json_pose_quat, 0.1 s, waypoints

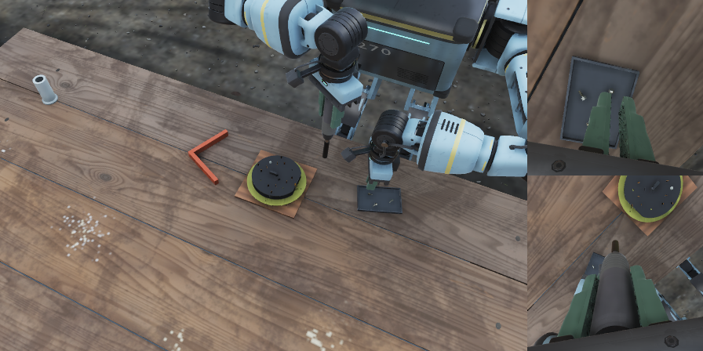R 480 -42 327, 0 0 -100, -54 -84 0, 31. L 410 68 57, 0 -5 -100, -93 -36 2, 10. Base. Camera 1141 148 1068, -51 -27 -82, -44 90 -3
{"right": {"position": [0.480, -0.042, 0.327], "rotation": [0.001, 0.960, -0.279, 0.003], "gripper": 0.031}, "left": {"position": [0.410, 0.068, 0.057], "rotation": [0.021, 0.823, -0.567, 0.016], "gripper": 0.010}, "base": [0.000, 0.000, 0.000]}

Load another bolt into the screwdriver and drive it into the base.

{"right": {"position": [0.481, -0.043, 0.327], "gripper": 0.000}, "left": {"position": [0.407, 0.081, 0.041], "rotation": [0.016, 0.824, -0.566, 0.011]}}
